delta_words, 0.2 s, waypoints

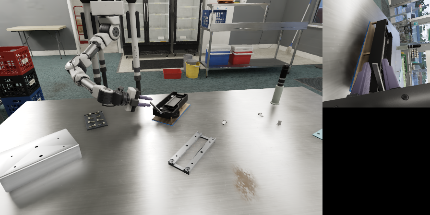R -67 444 891, 84 35 42, 31 -94 15, 23. Base. Camera 520, 0 47 88, 100 1 0

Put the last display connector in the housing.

R up 4 tipnear 7 tipleft 12
